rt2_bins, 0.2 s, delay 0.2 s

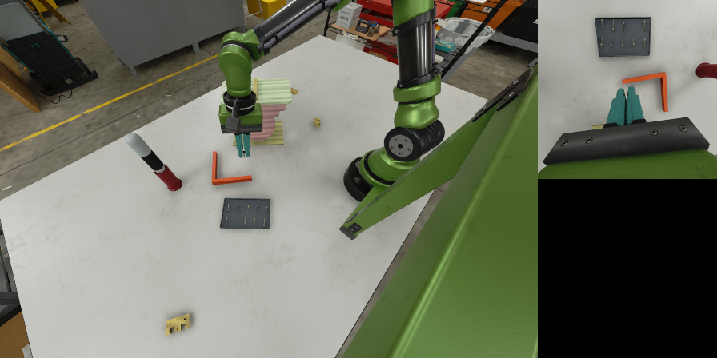R 300 277 910, -11 17 -98, 60 80 7, 6. Camera 28 452 1291, 36 -36 -86, -71 -71 0

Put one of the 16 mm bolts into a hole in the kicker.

0 147 101 145 105 98 137 238
